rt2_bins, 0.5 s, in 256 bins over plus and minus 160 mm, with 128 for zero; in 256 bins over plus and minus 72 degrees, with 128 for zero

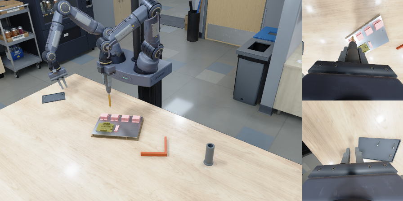R 450 -244 79, -13 23 -97, 86 -46 -22, 16. L 451 178 245, 1 -2 -100, 18 98 -2, 31. Base. Camera 1390 1195 1007, -67 -51 -54, -60 80 -2

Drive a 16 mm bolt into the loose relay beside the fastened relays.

0 126 95 107 107 117 110 230 126 150 115 129 128 128 255 128 128 128
